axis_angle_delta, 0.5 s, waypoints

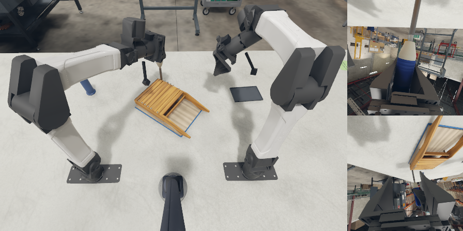R 448 -198 937, 20 62 -76, -96 29 -1, 70. L 507 46 962, 78 -49 -38, 53 85 -1, 37. Camera -90 -1 1392, 55 -1 -84, -2 -100 0

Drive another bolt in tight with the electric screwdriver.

right position: 0.0 0.0 0.0; rotation: -0.53 0.70 0.48 0.2
left position: 0.0 0.0 -0.2; rotation: 0.47 0.88 -0.06 0.2; gripper: 2.7
